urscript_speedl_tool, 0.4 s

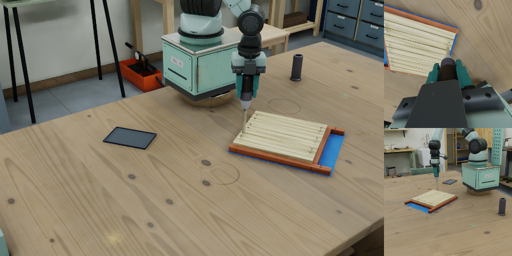R 165 600 1251, 0 100 1, -100 0 -2, 36. Camera 778, 0 50 87, 100 0 0

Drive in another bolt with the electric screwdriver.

speedl(in_tool([-0.003, -0.001, 0.004, 0.00, 0.00, 0.00]), a=5)
rq_move(184)
